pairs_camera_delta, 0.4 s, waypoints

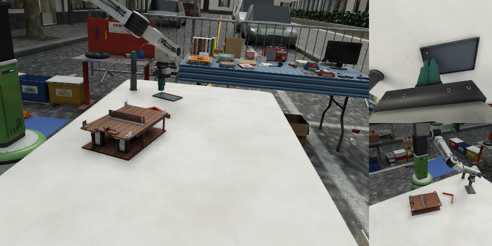R -135 -202 1773, -7 93 37, 85 25 -47, 4. Base. Camera 1266, 7 -93 -36

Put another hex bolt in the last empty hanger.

position x=+5 y=+4 z=+23 rotation rx=+0.1 ry=+0.1 rz=-0.2 grip=+3 | base forward=+0 left=+0 turn_left=+0.0
